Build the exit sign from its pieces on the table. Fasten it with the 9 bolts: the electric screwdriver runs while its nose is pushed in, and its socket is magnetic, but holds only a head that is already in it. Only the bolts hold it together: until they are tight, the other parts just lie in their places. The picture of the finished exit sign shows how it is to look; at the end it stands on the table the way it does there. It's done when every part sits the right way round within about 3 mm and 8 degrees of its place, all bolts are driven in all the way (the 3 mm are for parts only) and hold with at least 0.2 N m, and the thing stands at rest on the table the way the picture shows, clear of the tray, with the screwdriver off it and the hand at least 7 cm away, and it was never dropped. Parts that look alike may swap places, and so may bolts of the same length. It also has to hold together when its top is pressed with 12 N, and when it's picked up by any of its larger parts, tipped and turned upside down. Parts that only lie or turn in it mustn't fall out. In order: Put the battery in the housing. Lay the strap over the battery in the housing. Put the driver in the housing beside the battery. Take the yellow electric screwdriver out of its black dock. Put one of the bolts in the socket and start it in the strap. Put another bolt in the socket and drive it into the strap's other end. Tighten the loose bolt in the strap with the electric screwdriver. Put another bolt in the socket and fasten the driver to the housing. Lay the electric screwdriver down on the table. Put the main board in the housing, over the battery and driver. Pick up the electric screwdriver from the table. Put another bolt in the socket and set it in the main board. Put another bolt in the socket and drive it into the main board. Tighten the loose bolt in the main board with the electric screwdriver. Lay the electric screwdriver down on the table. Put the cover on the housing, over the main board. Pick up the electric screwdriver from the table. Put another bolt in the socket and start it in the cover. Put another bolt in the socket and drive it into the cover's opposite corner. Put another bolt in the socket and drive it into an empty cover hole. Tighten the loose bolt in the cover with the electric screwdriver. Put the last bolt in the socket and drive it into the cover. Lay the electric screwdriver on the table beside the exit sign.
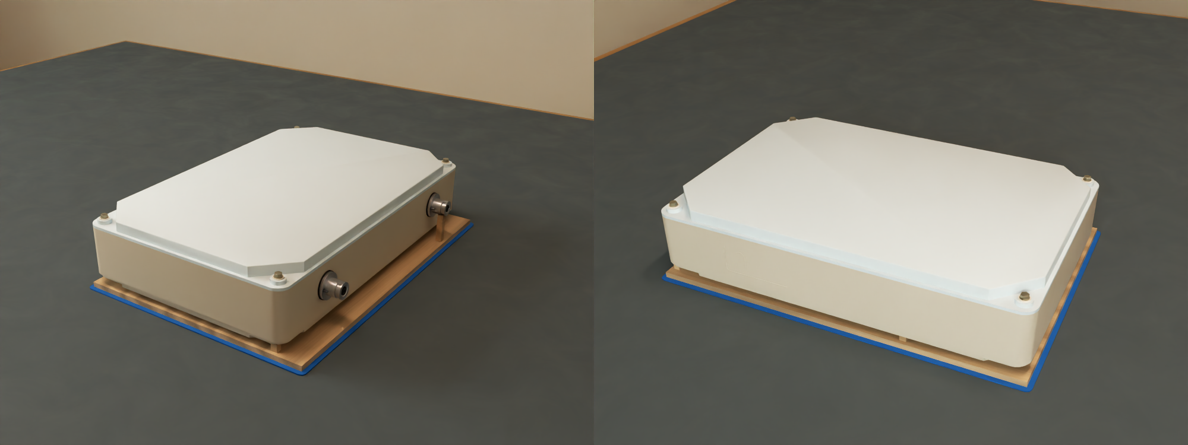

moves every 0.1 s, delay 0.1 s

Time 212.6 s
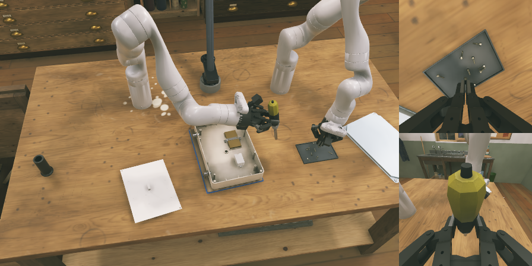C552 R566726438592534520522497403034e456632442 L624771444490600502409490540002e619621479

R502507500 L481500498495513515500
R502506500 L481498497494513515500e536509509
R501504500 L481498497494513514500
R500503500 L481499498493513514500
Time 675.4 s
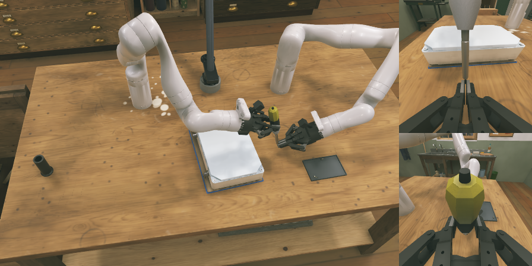C552 R568731438591536522524498403032e460636439 L582767439412546488487500599002e690677494

R500501499
hold
L500501500
hold
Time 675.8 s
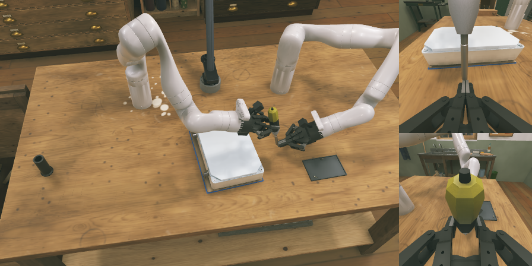C552 R568732437591536522524498403032e460637439 L581767439411545488487500599000e690677494

R500499500 L500500500
hold
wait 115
R499497500 L503498501
R497490500 L511494502500500499500
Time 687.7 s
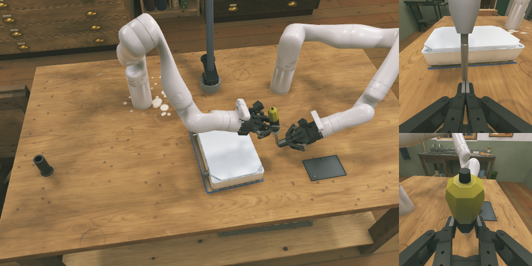C552 R568732438591536522524498403032e460637439 L581767439412545488487500599000e690677494

R492480499 L517492502501500495514
R482471499 L517492502502500489512
R474468498 L514493502502500484500
R472471497 L512493501502500481500
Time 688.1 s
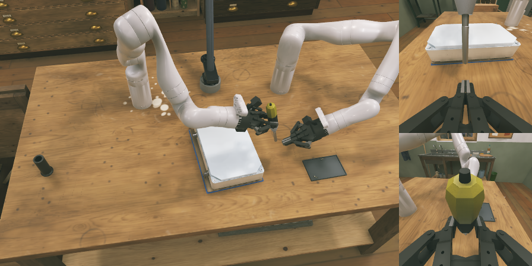C552 R564725437591535521524498403032e456631443 L587764440415552489487500599010e687667497

R475478497 L510493501503501480500
R482486498 L510493501503500480500
R489492498 L510493501503500481500
R496496499 L509493501503500481500
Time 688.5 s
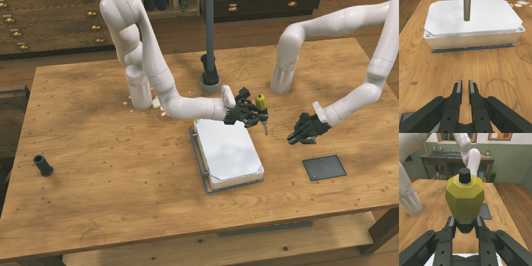C552 R554715436591536521524497403032e448623451 L592761440433574491487500599012e669642495

L509494501503501481500
L508494501503500481500
L509493500503500480500
L508493500503501480500
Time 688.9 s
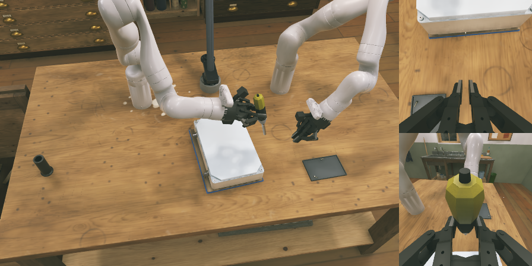C552 R553714436591535522524498403032e447623451 L596759441455589495486499599012e646625493

L509493500502501480500
L509493501503500481500
L509492501503500481500
L509493500503500480500
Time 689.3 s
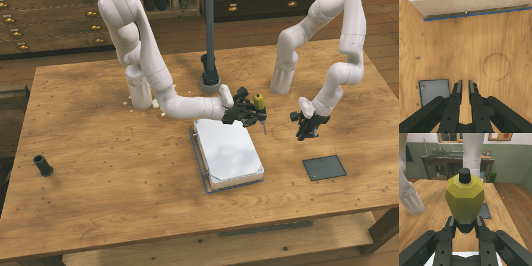C552 R553714436591536522524498403032e447623451 L600756441481598498487499599012e624615493

L509494501503500480500
L508495501502500482500
L507495501502500486500
hold
